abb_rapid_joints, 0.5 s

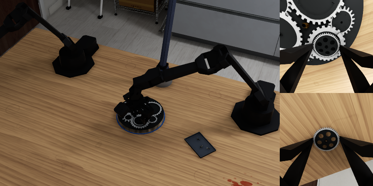R joints -34 33 83 1 64 85, 462 -740 12, 0 1 -100, 87 -49 0, 57. L joints 61 38 69 0 74 37, 312 21 39, -1 1 -100, 41 91 1, 57. Camera 1323 502 1231, -66 -31 -68, -41 91 -1
T_ROB_R: MoveAbsJ [-34.1,33.2,82.5,0.5,64.4,84.8], vmax, fine, tool0;
T_ROB_R: g_MoveTo 56.7;
T_ROB_L: MoveAbsJ [60.6,37.9,68.7,0.1,74.5,36.6], vmax, fine, tool0;
T_ROB_L: g_MoveTo 56.8;

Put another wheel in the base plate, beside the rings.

T_ROB_R: MoveAbsJ [-34.2,30.8,80.4,0.5,68.6,84.8], vmax, fine, tool0;
T_ROB_R: g_MoveTo 52.2;
T_ROB_L: g_MoveTo 52.2;
